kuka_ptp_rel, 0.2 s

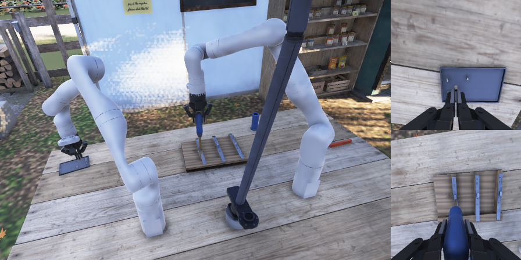R joints 32 35 -24 76 14 73 -65, 422 43 990, -1 -1 -100, -15 -99 1, 32. L joints -23 49 25 83 -28 50 -133, 532 664 824, 9 1 -100, -18 98 -1, 2. Camera -545 268 1596, 81 -17 -56, -24 -97 -5

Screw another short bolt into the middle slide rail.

R: PTP_REL {A1 0.03, A2 0.21, A3 0.09, A4 0.45, A5 0.08, A6 -0.65, A7 -0.09}
R: GRIP(22.3)
L: PTP_REL {A1 -1.68, A2 -1.56, A3 -3.26, A4 1.82, A5 0.76, A6 -0.26, A7 8.00}
L: GRIP(1.0)
